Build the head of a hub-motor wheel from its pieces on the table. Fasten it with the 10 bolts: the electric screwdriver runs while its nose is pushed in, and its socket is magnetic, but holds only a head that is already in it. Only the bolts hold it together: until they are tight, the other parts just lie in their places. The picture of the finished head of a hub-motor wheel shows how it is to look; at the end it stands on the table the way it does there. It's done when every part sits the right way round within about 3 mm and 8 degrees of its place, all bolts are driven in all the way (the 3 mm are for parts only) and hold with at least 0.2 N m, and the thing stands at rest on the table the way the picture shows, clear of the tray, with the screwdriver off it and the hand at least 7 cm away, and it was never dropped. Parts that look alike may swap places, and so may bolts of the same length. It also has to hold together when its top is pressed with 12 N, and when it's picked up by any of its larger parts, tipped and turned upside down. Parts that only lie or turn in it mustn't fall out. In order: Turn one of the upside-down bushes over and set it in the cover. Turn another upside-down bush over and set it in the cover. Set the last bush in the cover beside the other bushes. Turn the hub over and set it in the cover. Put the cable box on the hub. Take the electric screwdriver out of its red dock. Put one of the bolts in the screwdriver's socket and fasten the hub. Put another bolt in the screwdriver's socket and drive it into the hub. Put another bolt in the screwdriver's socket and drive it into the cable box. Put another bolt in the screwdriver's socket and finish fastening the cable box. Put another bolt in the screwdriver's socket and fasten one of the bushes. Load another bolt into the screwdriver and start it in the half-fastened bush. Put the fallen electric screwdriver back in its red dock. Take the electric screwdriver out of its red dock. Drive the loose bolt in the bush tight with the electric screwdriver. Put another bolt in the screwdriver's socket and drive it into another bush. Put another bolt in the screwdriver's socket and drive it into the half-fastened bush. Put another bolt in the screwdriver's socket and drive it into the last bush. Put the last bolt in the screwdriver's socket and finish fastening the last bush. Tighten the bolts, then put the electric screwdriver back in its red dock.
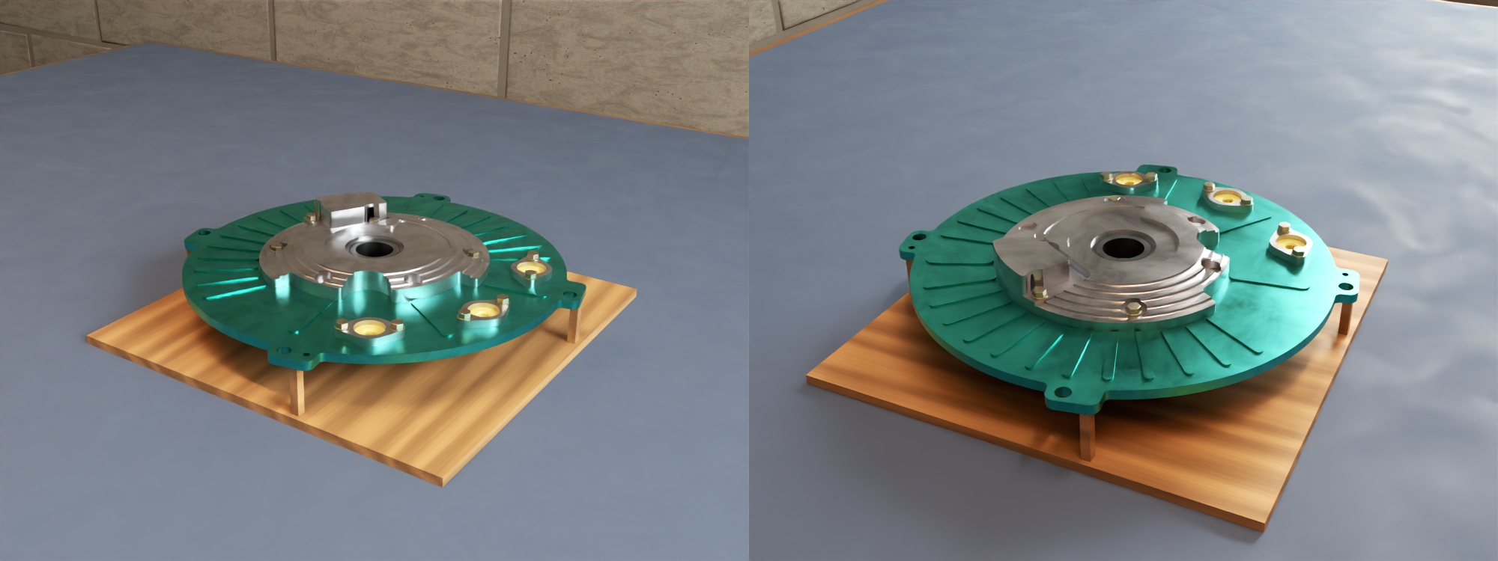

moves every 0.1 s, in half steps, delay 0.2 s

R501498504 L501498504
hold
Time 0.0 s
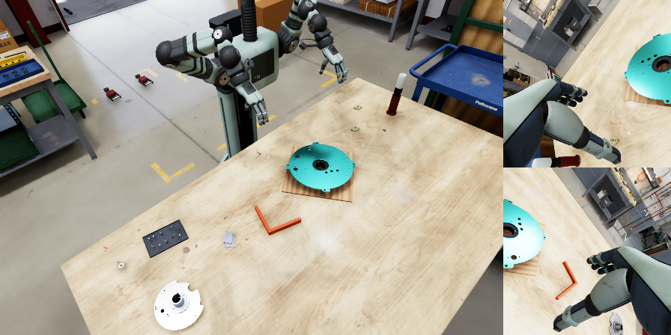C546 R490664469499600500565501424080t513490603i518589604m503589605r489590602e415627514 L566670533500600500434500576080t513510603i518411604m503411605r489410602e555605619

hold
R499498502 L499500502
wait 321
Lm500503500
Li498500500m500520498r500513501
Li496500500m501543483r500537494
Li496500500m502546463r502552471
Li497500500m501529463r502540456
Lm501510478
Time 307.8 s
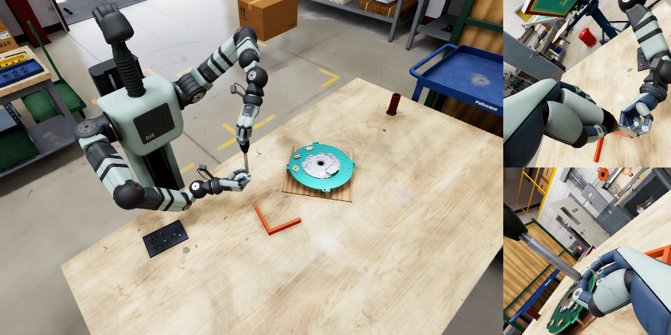C546 R480714449573484567567499426000t517534590i516546591m506537553r492536546e387688405 L479675451490599492531511595027t513481604i520441605m506441605r491464547e482632547

L511488510491500508500
L506490506494500506500
hold
Rt501510494 L497496501
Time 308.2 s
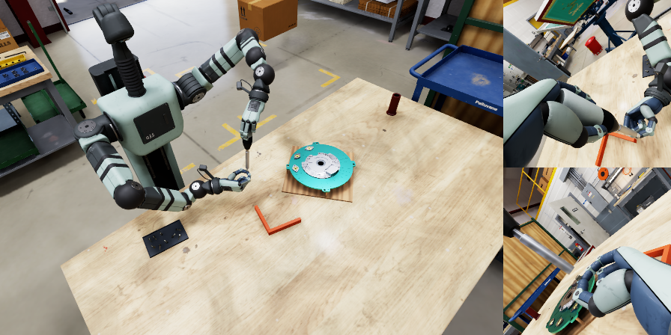C546 R480714449573484567568500426000t517534590i516546591m506537553r492536546e387688405 L483672453484598486530519594027t513481604i520441605m506441605r491464547e483635551

R496500501
hold
hold
hold
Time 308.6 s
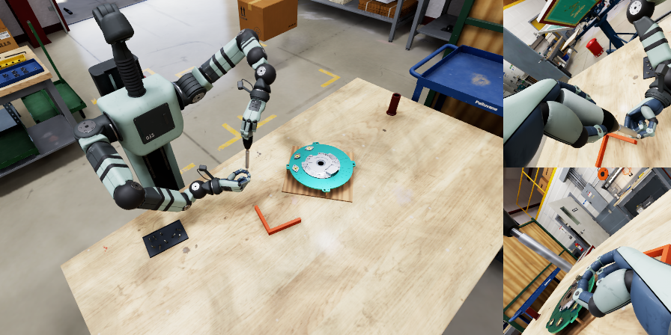C546 R480715449573484567567500426000t516534590i516546591m506537553r492536546e387688405 L483672453483597485530519594027t513481604i520441605m506441605r491464547e484636551

hold
L496496501
Li499510497
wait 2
Lm498516493
hold
Lt502472490
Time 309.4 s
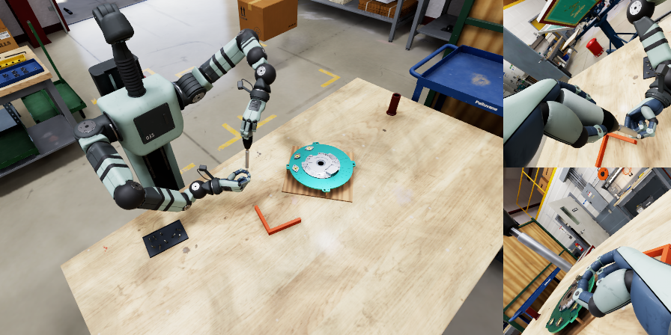C546 R480715449573484567568500426000t516534590i516546591m506537553r492536546e387688405 L483672453483597485530519594027t513481604i520441605m506441605r491464547e484636551

Ri502490493
hold
Rt501510494i502490493
hold
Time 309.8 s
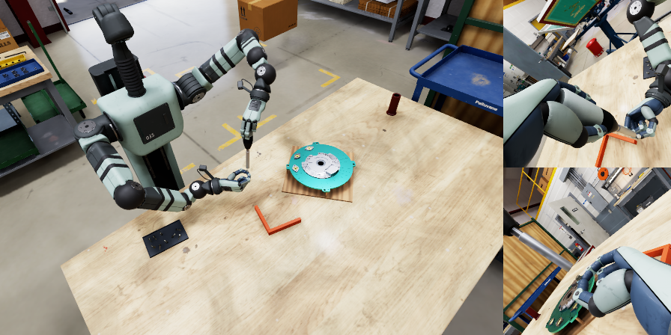C546 R480715449573484567568500426000t516534590i516546591m506537553r492536546e387688405 L483672453483597485530519594027t513481604i520441605m504441605r491464547e484636551

hold
hold
hold
hold
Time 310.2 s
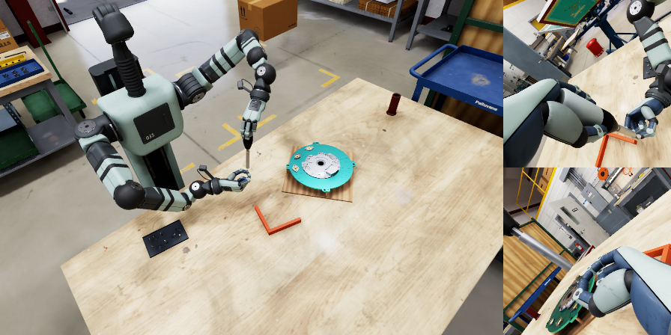C546 R480715449573484567568500426000t516534590i516546591m506537553r492536546e387688405 L483672453483597485530519594027t513481604i520441605m504441605r491464547e484636551

hold
Lt501472490
Li499511497
hold
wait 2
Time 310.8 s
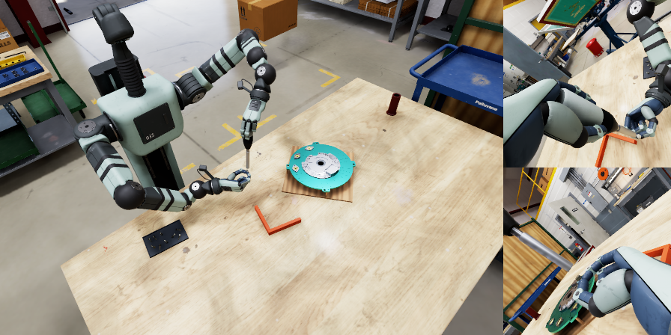C546 R480715449573484567567500426000t516534590i516546591m506537553r492536546e387688405 L483672453483597485530519594027t512480604i520441605m504441605r491464547e484636551

Rt500510494
L496496501500502500500
L495502503500508500500
L497508503500512500500
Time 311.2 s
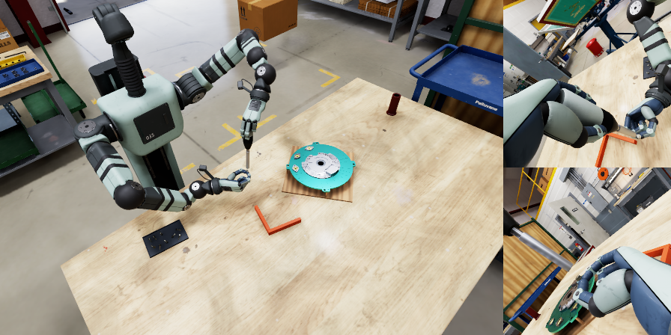C546 R480715449573484567567500426000t516535590i516546591m506537553r492536546e387688405 L483672453483597485530519593027t512480604i520441605m504441605r491464547e484636551

L497510501501512498500
R498496499 L496510501501510498500
L494508500
L496504501500502500500
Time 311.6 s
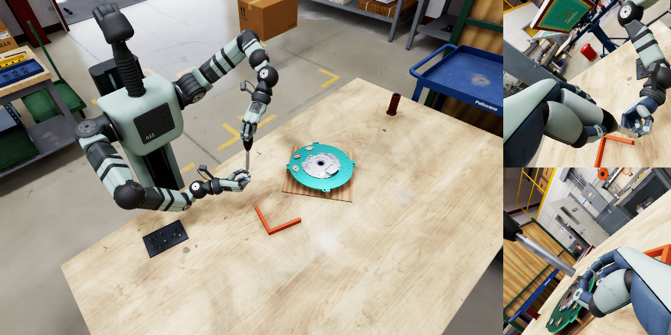C546 R480715449573484567568500426000t516535590i516546591m506537553r492536546e387688405 L483675454482598487537519591027t512480604i520441605m504441605r491464547e484636550

hold
L496500499m501516494
hold
L494498498
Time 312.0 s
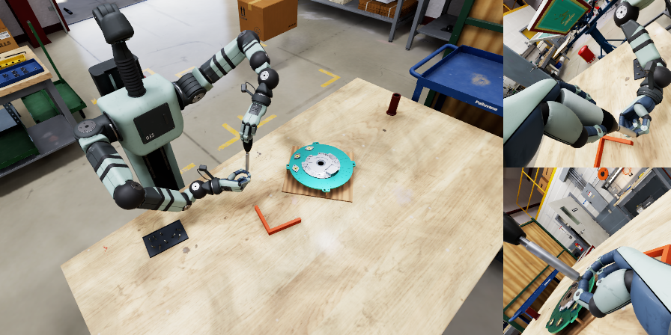C546 R480715449573484567567500426000t515535590i516546591m506537553r492536546e387688405 L482676454482598487539519590027t512481604i520441605m504441605r491464547e485637550

hold
L492498499
L490496497503494499500
L491496495505486497500t503472490e501498496
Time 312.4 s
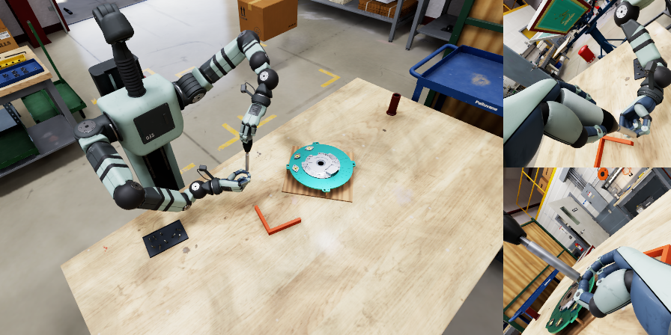C546 R480715449573484567567500426000t515535590i516546591m506537553r492536546e387688405 L482676453482598487539519590027t512481604i520441605m505441605r491464547e485636549

L491496495505484497500i498510497
L491498495505484497500
R497500501 L489494494505484497500
L489494494505482497500
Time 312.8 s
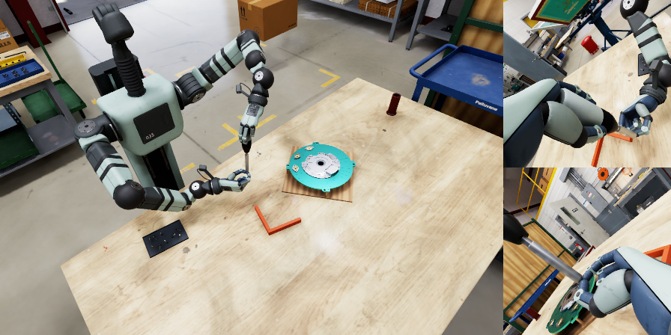C546 R480714449573484567567500426000t515535590i516546591m506537553r492536546e387688405 L481676452485598489530515594027t512481604i520441605m505441605r491464547e484636549

L489494494503482497500
L490494497503484497500
L491494495505484497500
L491494495503484497500
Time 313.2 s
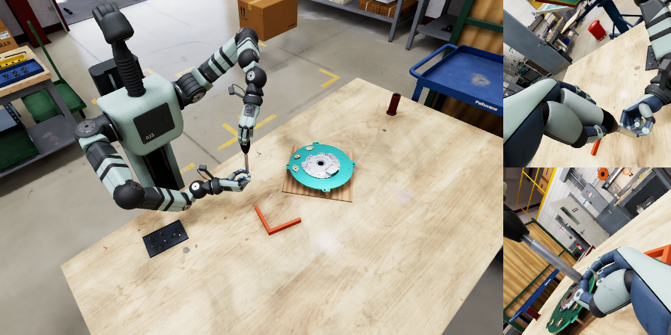C546 R480714449573484567568500426000t515535590i516546591m506537553r492536546e387688405 L479676451489599491516510598027t512481604i520441605m505441605r491464547e483633548

L492494498503490497500
hold
Lt504472490
hold
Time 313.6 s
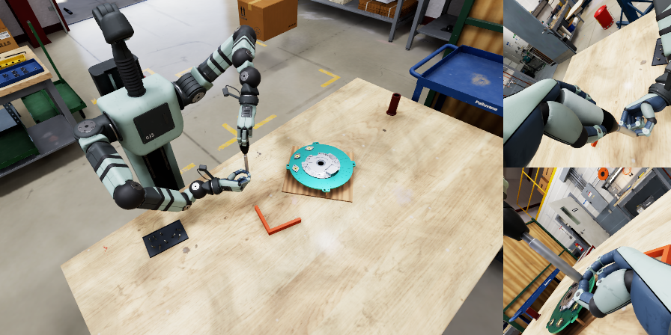C546 R480714449573484567568500426000t515535590i516546591m506537553r492536546e387688405 L479676450492599493509507599027t512481604i520441605m505441605r491464547e481631547

hold
hold
R496500501t501508496i501491494
Rt500503499i500497498
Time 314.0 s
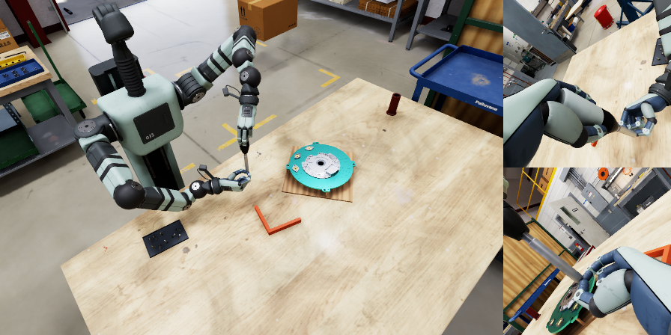C546 R480714449573484567568500426000t515535590i516546591m506537553r492536546e387688405 L479676450492599493509508599027t512481604i520441605m505441605r491464547e481631547

Rt500499500i499500500
Ri498501500
Rt500499500i500501500
Rt500499500i500502500
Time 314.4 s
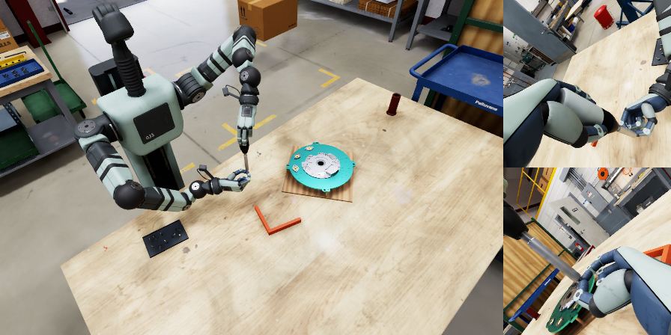C546 R480715449573484567568500426000t515534590i516546592m506537553r492536546e387688405 L479675450492599493509508599027t513481604i520441605m505441605r491464547e481631547

Rt500497500i500503500
Rt500493500i499506500m500499502r500499502
Rt500493500i499506500m500500505r500499504 Lt502472490
Ri499504500m500500505r500499504
Ri499502500m500500505r500499505
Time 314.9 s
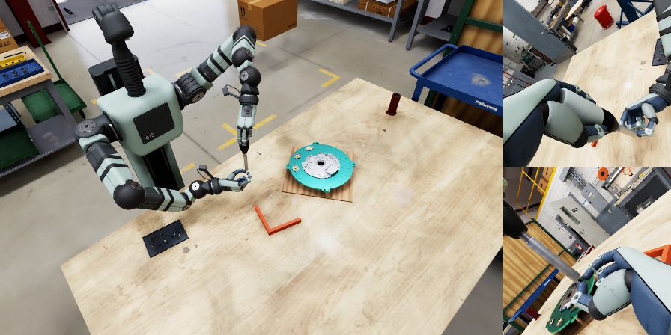C546 R480715449573484567567500426002t515529590i516551592m506537554r492536548e387688405 L479675450492599493509508599027t513481604i520441605m505441605r491464547e481631547

Rt499499500m500500505r500499504
Rr500499504
Rm500500503
hold
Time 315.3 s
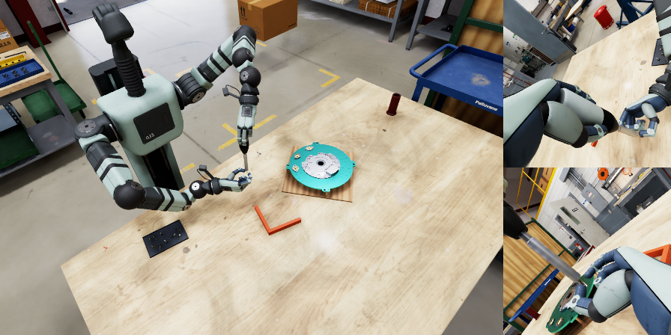C546 R480714449573484567567500426007t515526590i515554592m506537561r492534554e387688405 L479675450491599493509508599027t513481604i520441605m505441605r491464547e481631547

Rr500500501
hold
hold
Lt501472490
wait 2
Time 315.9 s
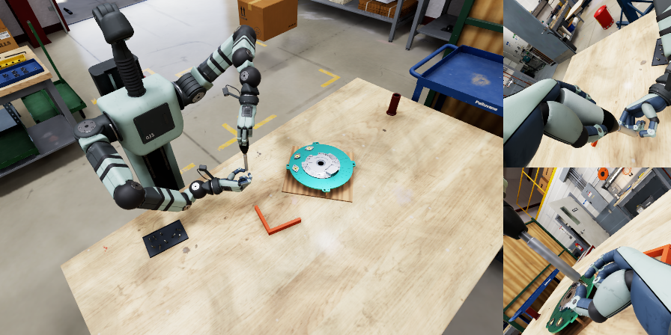C546 R480714449573484567568500426007t514525590i515554592m506537562r492534556e387688405 L479675450491599493509508599027t513481604i520441605m505441605r491464547e481631547

hold
hold
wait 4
Lm499516493
hold
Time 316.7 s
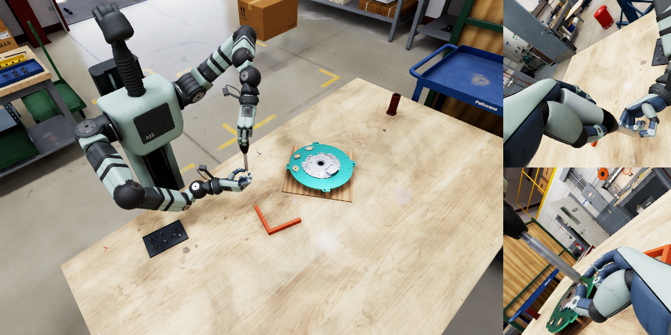C546 R480714449573484567567500426007t514525590i515554592m506537562r492534556e387688405 L479675450491599493509508599027t512481604i520441605m505441605r491464547e481631547

hold
hold
hold
hold
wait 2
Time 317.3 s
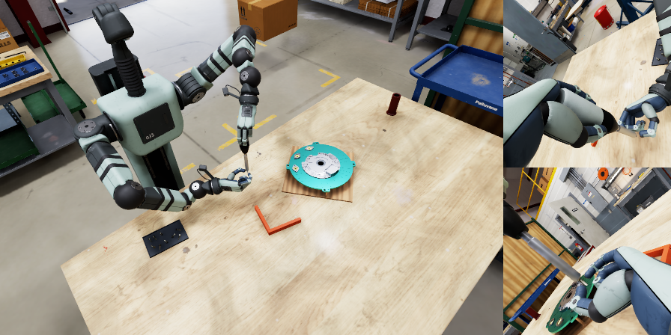C546 R480714449573484567567500426007t514525590i515554592m506537562r492534556e387688405 L479675450491599493509508599027t512481604i520441605m504441605r491464547e481631547

hold
hold
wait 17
Lm501516493
hold
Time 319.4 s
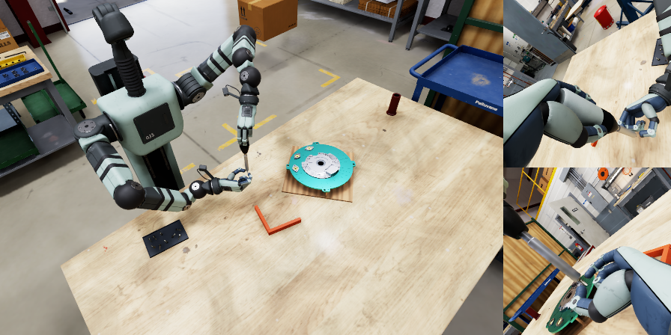C546 R480714449573484567568500426007t514525590i515554592m506537562r492534556e387688405 L479675450491599493509508599027t512481604i520441605m504441605r491464547e481631547

hold
hold
hold
hold
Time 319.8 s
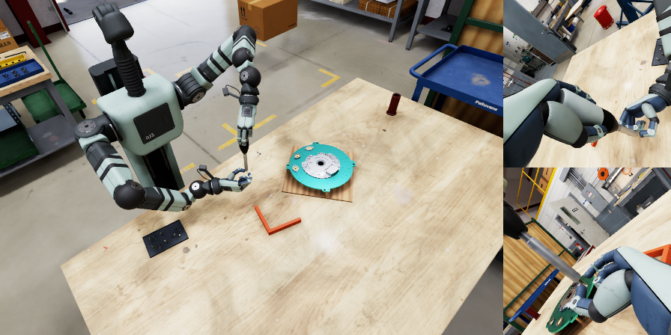C546 R480714449573484567567500426007t514525590i515554592m506537562r492534556e387688405 L479675450491599493509508599027t512481604i520441605m506441605r491464547e481631547

hold
hold
hold
hold
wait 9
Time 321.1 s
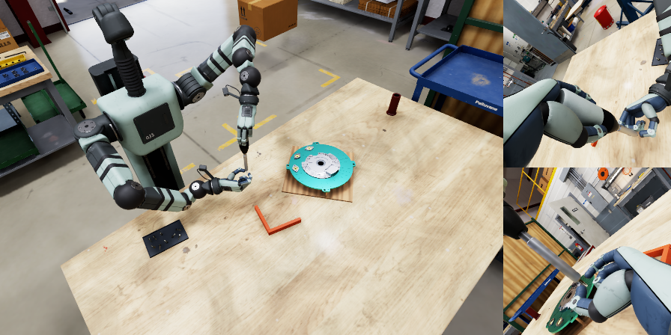C546 R480714449573484567568500426007t514525590i515554592m506537562r492534556e387688405 L479675450491599493509508599027t512481604i520441605m506441605r491464547e481631547

hold
Lt502471490
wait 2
R496500499
R493500496 L496492501
R489502490499500502500 L497488503
R482502477499498504500 L503484505t503471489
R478502463498498508500t500502501i500498500 L508484507500498500500
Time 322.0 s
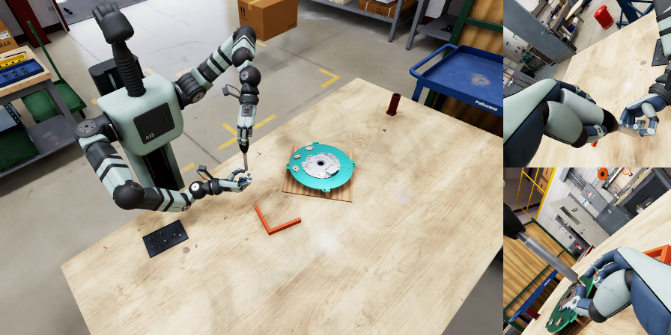C546 R479715449573484567567500426007t514525590i515554592m506537562r492534556e387688405 L479675451491599493509508599027t512481604i520441605m506441605r491464547e481630547

R476504452498500514500t500502500i500498499 L516484507500496500500
R476504444496500520500t501505498i501495498m500500498r500500498 L524486510500496500500
R478504438494500525500t501508496i501492496m500500497 L530490512500496500500
R479502436495500530500i501493497r500500497 L534492513500494500500t503471490
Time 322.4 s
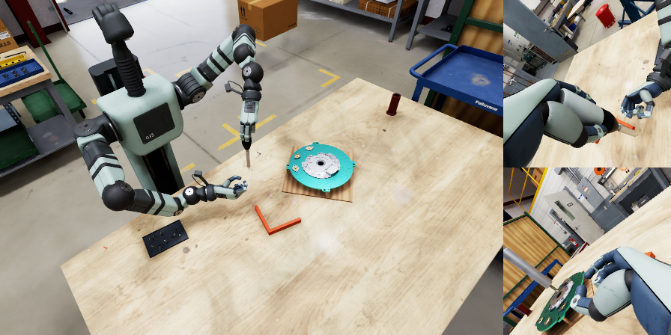C546 R475716440574492567568504427005t514527590i515552591m506537562r492534556e381683400 L482672452491599493507508599027t513481604i520441605m506441605r491464547e481630548

R478502438493500534500t499496502i499503502m499500500r500500499 L537496514503492499500
R477502440493500534500t499494503m500500502r500500502 L539498515503492499500
R479500443493502534500m500500502 L539498515500494500500
R478502444491504533500t500498501m500500502 L541500516500494500500
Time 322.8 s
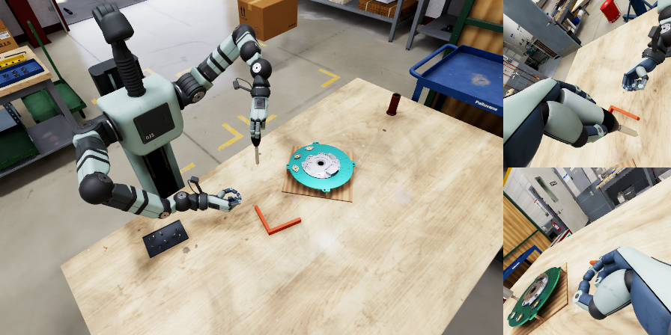C546 R471718426573512567565516426000t515531589i515548590m505537560r492534553e373667395 L491672455492599494502506600027t513481604i520441605m506441605r491464547e481630549

R476502450491504533500 L542500518501492498500
R473504455491506533500 L542498518503492499500
R469504460491508533500 L540498513502494501500
R466504464491508533500 L539500511500494500500
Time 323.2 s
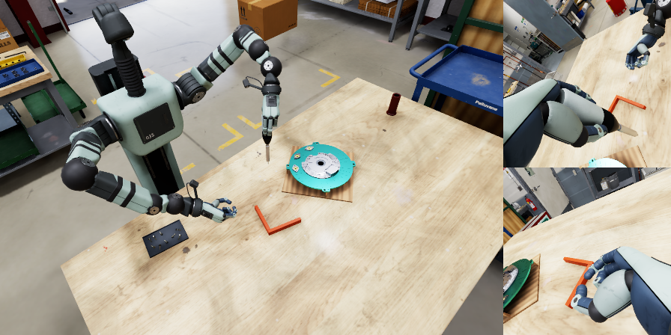C546 R465720412569536563556528422004t514527590i515552592m505537562r492534555e367649397 L502672459492600494497506600027t513481605i520441605m506441605r491464547e481631550

R462504467491508533500 L537502514501492498500
R462506469491508533500 L538504519501492498500
R459506472489510532500 L540504519500494500500
R456508473489510532500 L541506517502494501500
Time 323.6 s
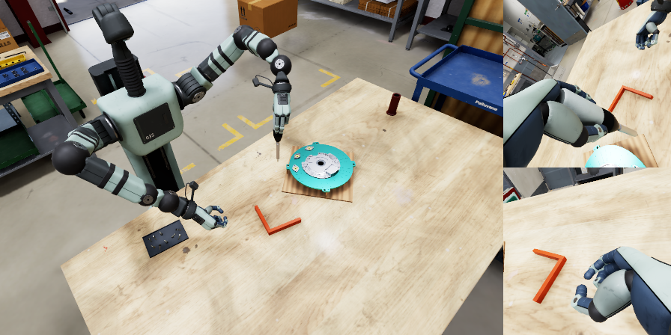C546 R458722405562554557545535418004t514527590i515552592m505537562r492534555e365640400 L510673461492600494492505600027t513481605i520441605m506441605r491464547e481632550

R456508475490512530500 L539508515502492501500
R454508479490512530500 L537510514501492498500
R451508482488512530500 L537508516501494498500
R451508484488514530500 L539510517500494500500
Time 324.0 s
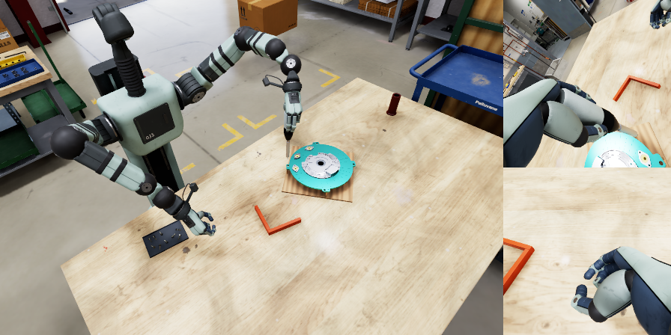C546 R449725399552572547528538412004t514527590i515552592m505537562r492534555e366632406 L519676465492600495487504599027t513481605i520441605m506441605r491464547e482632549

R449510488486514529500 L537512516500492500500
R449512490486514529500 L537514516503492499500
R446514493487514527500 L533518515503494499500e513516487
R441514493485516527500 L529524514500494500500
